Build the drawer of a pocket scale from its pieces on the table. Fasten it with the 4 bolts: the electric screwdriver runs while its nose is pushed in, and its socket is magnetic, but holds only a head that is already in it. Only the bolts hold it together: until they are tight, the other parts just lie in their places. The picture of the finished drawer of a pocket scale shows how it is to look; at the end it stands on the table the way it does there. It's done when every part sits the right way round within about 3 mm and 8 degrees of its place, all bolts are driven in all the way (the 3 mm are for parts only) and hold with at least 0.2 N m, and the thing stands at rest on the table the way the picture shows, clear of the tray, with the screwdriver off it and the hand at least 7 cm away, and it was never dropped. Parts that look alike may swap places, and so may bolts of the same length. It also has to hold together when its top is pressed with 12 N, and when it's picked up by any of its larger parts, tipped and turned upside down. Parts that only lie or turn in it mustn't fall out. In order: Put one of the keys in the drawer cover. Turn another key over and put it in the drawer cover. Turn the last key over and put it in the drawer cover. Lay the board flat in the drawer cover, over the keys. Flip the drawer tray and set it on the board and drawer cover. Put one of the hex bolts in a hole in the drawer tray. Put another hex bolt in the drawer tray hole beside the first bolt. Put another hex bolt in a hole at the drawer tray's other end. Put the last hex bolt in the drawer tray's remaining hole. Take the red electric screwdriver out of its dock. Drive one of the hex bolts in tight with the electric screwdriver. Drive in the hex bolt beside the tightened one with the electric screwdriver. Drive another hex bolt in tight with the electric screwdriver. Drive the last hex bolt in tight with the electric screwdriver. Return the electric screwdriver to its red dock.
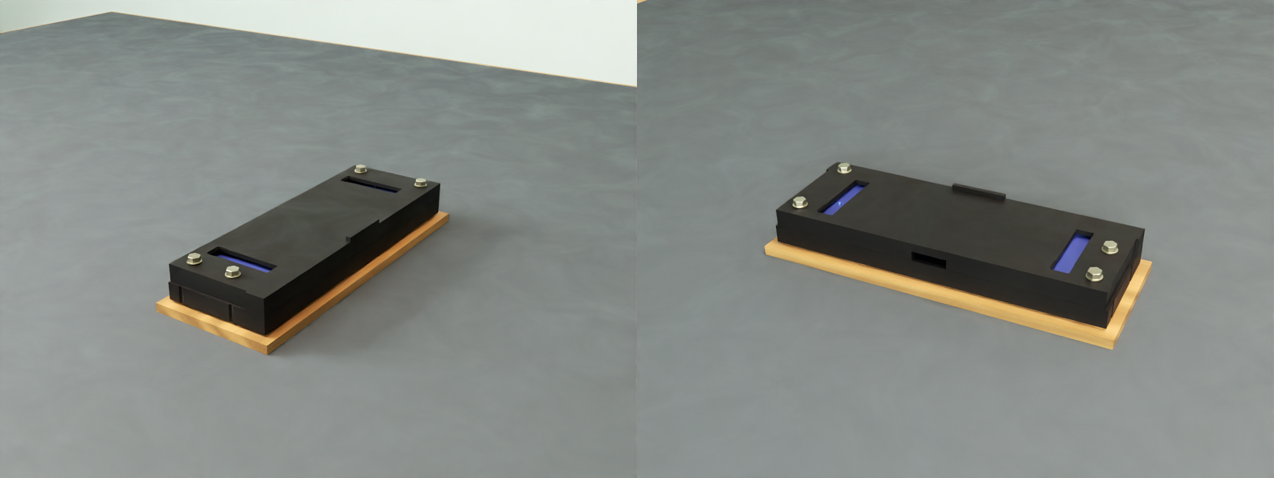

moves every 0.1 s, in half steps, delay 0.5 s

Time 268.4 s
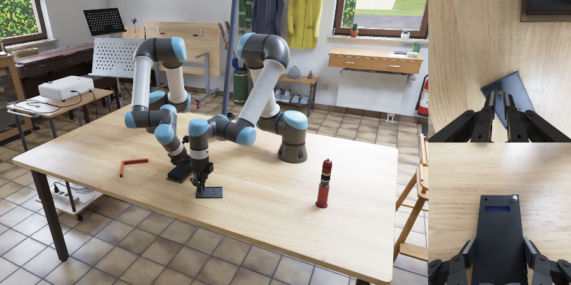C526 R464702598526582551589500455072 L483701544500600500546500589014

L499506498
L500506500
L500506500
L500500500
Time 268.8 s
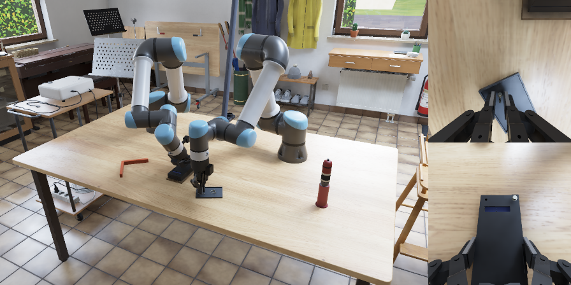C526 R464702598526582551589500455072 L483703544501600500546499589014

hold
hold
hold
hold
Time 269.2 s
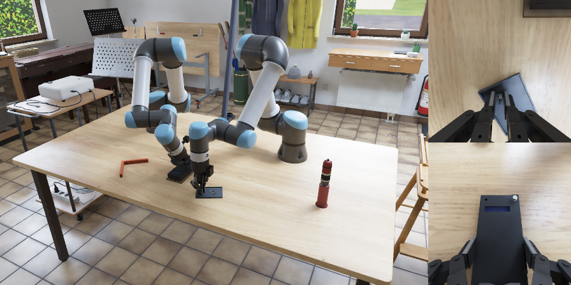C526 R464702598526582551589500455072 L483704544500600500546500589014

hold
hold
hold
L500500500500500500493
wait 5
